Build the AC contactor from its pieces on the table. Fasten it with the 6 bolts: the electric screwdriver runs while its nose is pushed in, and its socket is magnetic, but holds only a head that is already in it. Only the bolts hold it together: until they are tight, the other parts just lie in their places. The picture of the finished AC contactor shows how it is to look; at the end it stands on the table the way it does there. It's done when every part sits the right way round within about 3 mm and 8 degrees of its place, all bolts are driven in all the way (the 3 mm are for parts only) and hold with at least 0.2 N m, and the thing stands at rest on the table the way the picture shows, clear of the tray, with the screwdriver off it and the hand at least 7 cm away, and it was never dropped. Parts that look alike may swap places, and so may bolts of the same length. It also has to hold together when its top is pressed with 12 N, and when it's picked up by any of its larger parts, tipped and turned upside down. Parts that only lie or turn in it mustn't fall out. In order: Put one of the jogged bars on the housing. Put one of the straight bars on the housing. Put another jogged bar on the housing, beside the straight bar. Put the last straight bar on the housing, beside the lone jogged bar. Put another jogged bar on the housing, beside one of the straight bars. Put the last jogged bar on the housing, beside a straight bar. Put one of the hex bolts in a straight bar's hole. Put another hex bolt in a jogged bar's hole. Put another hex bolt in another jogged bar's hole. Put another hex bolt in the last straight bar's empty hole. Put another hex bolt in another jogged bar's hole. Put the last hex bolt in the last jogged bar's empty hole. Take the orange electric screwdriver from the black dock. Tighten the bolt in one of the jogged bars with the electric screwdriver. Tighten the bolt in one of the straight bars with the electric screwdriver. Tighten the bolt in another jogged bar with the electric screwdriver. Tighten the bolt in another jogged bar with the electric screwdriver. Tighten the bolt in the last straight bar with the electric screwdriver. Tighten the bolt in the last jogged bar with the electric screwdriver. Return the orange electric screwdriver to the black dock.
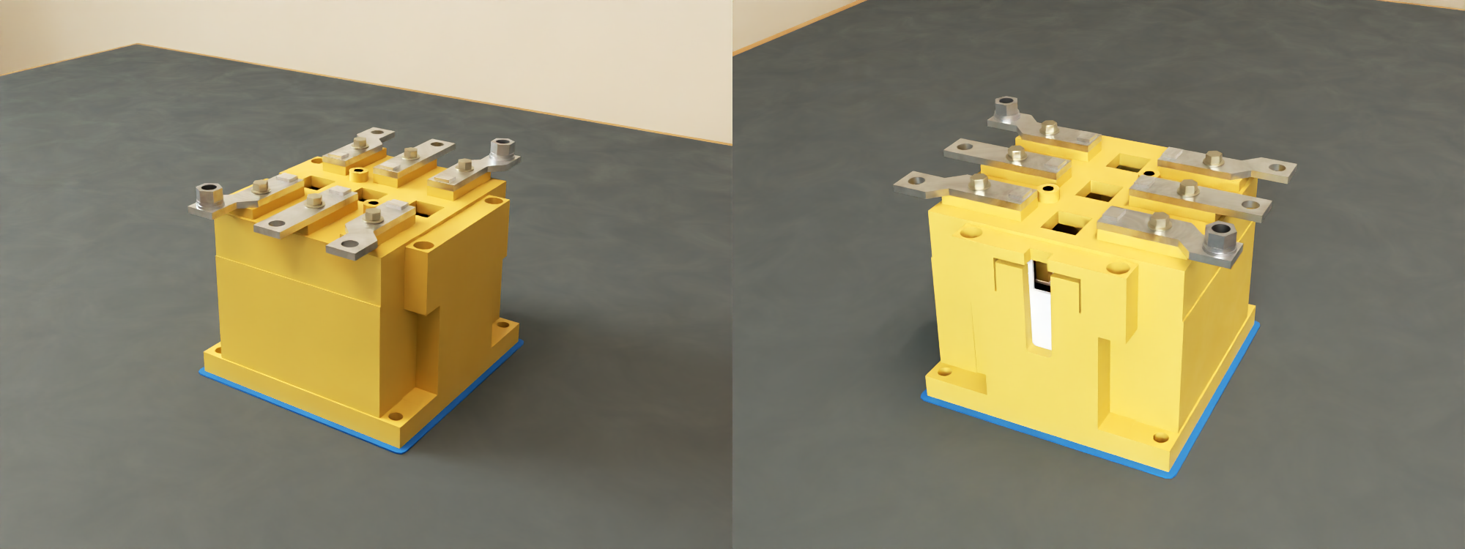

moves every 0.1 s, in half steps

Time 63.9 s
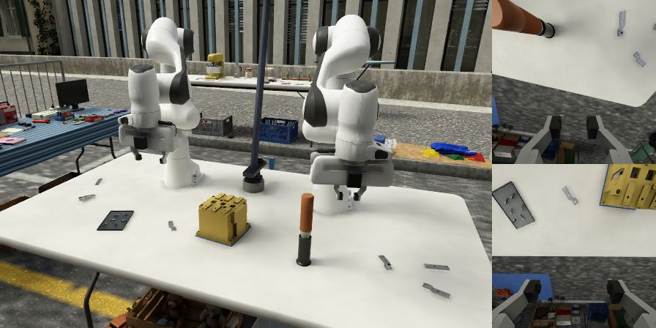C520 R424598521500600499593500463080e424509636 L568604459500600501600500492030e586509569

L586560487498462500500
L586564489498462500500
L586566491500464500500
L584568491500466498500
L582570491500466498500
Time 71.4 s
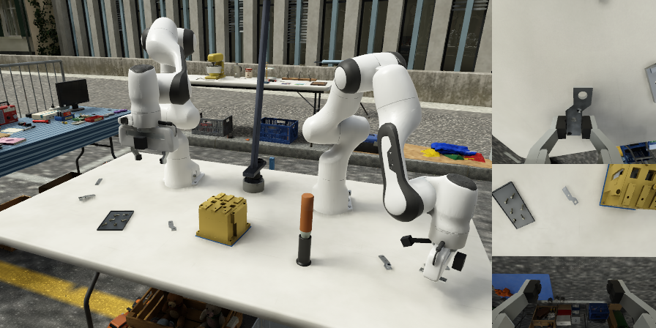C520 R424598521500600500593500463080e424509635 L630658455495600500567503574017e595530529

L432418525504506518500
L422424529504506522500
L420426533504506524500
R508498500500500496500 L416428533504508526500
R514498500498502492460 L414430533504508526500
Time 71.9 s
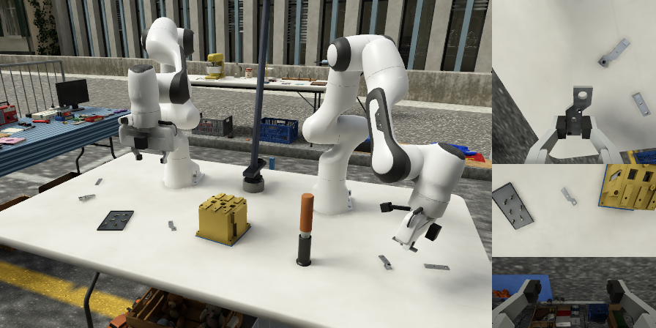C520 R425598521502600500593498463080e424509635 L609639463476597503569515570017e593517548

R518498500498502486460 L412434535504508526500
R516498500498504480460 L410434537504508526500
R518498502498504476465 L408438539504508528500
R518498502496504472500 L408438537502508528500
R520498502496506470500 L406442539502508530500
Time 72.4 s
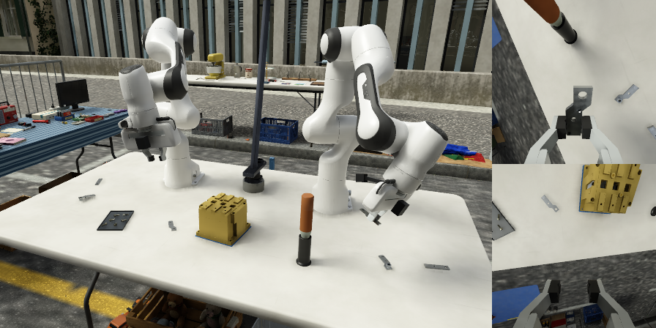C520 R429597521522598497589479460032e424509637 L586622472455589506569530566017e591510565

R516500502498506470500 L406442539502508530500
R518498502498504470500 L406446539502508530500
R518498504498504470500 L406448537502508530500
R520498506498506470500 L404450537500506532500
R522498506498506468500 L402452537500506534500
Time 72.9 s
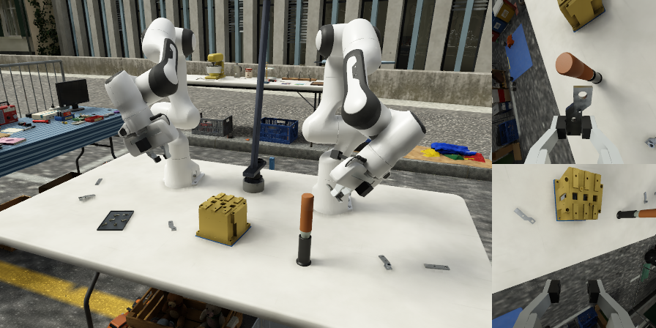C520 R434597523547588494578455457032e423509637 L561609482434574509562548562017e590508578

R522498506500504468500 L402456537498508534500
R522498506500504470500 L400460539498508534500
R524498506500504470500 L398462541498506534500
R526498508500504470500 L398466543498506536500
R524500508500504470500 L398470543498506536500
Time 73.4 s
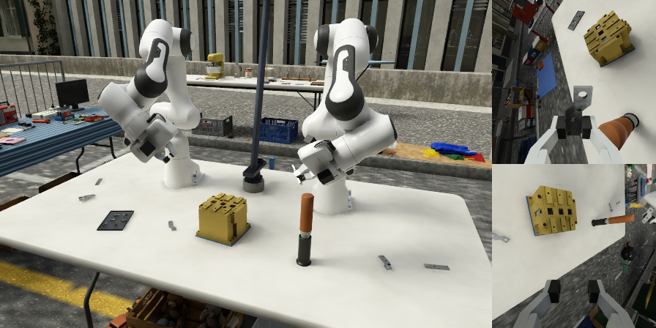C520 R441597525569572492561436454032e422509636 L535599493415551512548566557017e590507586

R526498508500504470500 L398474543498506538500
R528498510500502468500 L397478547498504538500
R530498510500502468500 L399484549496502538500
R528500510500502470500 L399490551496502536500
R530498510500502470500 L399496551496502536500
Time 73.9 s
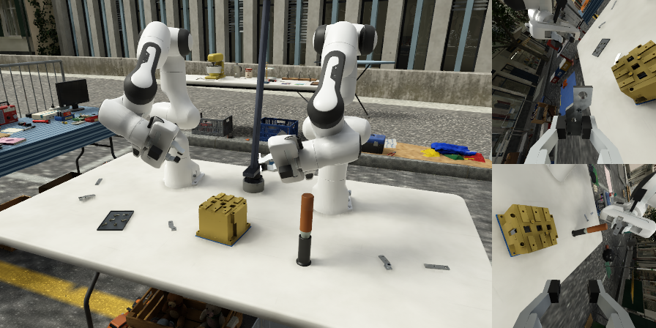C520 R448596527586550490540422453032e420509635 L508595505403522514526581553017e589507586

R532500512502502468500 L399500551496502534500
R534500512502502468500 L399504553498502530500
R534498512502502470500 L399508553498500524500
R534498512500502470500 L403512553498500520500
R536500512500502468500 L415512547498500514500
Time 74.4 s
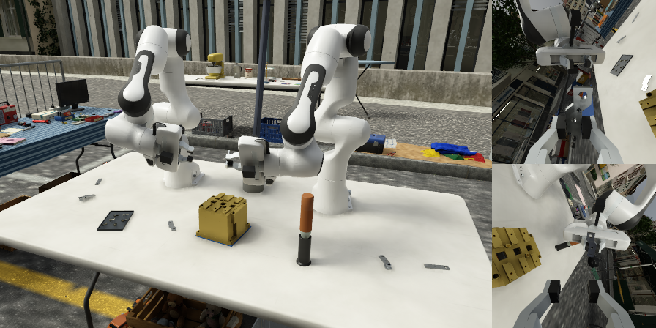C520 R457596530596524488516414451032e419510631 L483597518401500515508586550017e581508578

R540500510502502468500 L432510539500498508500
R544500510502500470500 L454506528
R546500508502500474500 L472506516
R548500507500500480500 L488504506500500500500
R548500503500500488500
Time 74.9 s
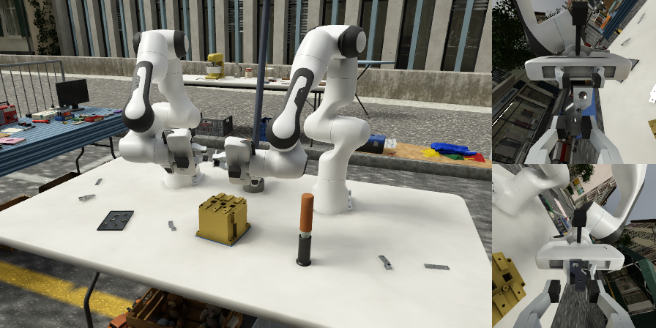C520 R470596533599502488496413450032e417512626 L474598523401498514505586550017e577509575

R544500498500500494500
R536500496
R528500498
R516500498 L498498500
R508500498
